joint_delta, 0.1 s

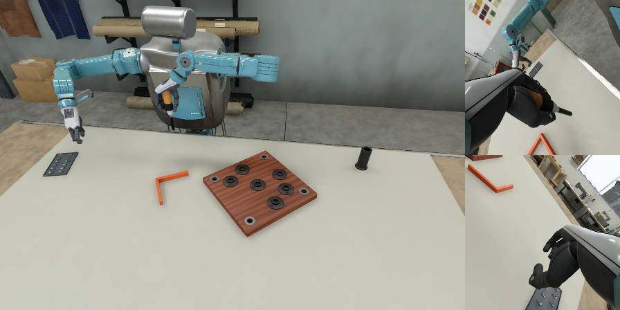R joints 84 77 -62 117 79 -61 16, 531 -316 879, 2 2 -100, 90 43 2, 19, tips 17 23 107, 17 70 107, 6 44 74. L joints 125 39 -85 128 100 -58 12, 400 26 976, 9 1 -100, -17 99 -1, 22, tips 15 -22 124, 25 -60 126, 7 -58 126. Torso joints 161. Base. Camera 1351 481 1550, -76 -16 -63, -18 98 -3

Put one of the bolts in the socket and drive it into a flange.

R476462507314672530155496t501503500i501495500m500500500 L501500501499502499499485t501488497i498507498m500503499
